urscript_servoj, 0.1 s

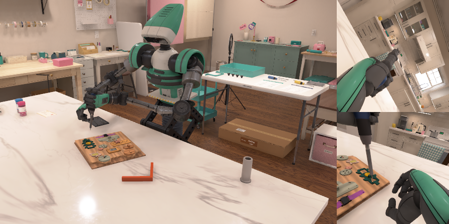R joints 28 52 -36 110 46 -34 40, 543 -139 76, 18 49 -85, 96 12 27, 4, tips 17 33 106, 18 61 108, 6 43 74, -10 40 66, -22 39 60. L joints 48 22 -61 101 137 45 2, 609 -63 278, 57 -79 22, -82 -57 8, 0, tips 66 -95 79, 21 -40 77, 5 -39 76, -11 -35 73, -29 -44 74. Torso joints 230. Base. Camera 1405 1267 713, -70 -63 -34, -68 74 2
servoj([0.4866, 0.9158, -0.6353, 1.9184, 0.8028, -0.5906, 0.6968]) # right
rq_move(246) # right
set_thumb([0.017, 0.033, 0.106]) # right
set_index([0.018, 0.061, 0.108]) # right
set_middle([0.006, 0.043, 0.074]) # right
set_ring([-0.010, 0.040, 0.066]) # right
set_little([-0.022, 0.039, 0.060]) # right
servoj([0.8424, 0.3791, -1.0598, 1.7673, 2.3905, 0.7884, 0.0417]) # left
rq_move(255) # left
set_thumb([0.066, -0.095, 0.079]) # left
set_index([0.021, -0.040, 0.077]) # left
set_middle([0.005, -0.039, 0.076]) # left
set_ring([-0.011, -0.035, 0.073]) # left
set_little([-0.029, -0.044, 0.074]) # left
set_torso([0.230])
set_base([0.000, 0.000, 0.0000])

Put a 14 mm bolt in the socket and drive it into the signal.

servoj([0.6369, 0.8499, -0.7239, 1.8439, 0.7302, -0.6661, 0.5339]) # right
set_index([0.017, 0.061, 0.108]) # right
set_middle([0.006, 0.044, 0.074]) # right
set_ring([-0.010, 0.041, 0.066]) # right
set_little([-0.021, 0.039, 0.059]) # right
servoj([0.9279, 0.2844, -1.1062, 1.6348, 2.4786, 0.8683, -0.1323]) # left
set_thumb([0.064, -0.095, 0.080]) # left
set_index([0.022, -0.041, 0.072]) # left
set_middle([0.005, -0.041, 0.071]) # left
set_ring([-0.011, -0.037, 0.069]) # left
set_little([-0.029, -0.045, 0.073]) # left
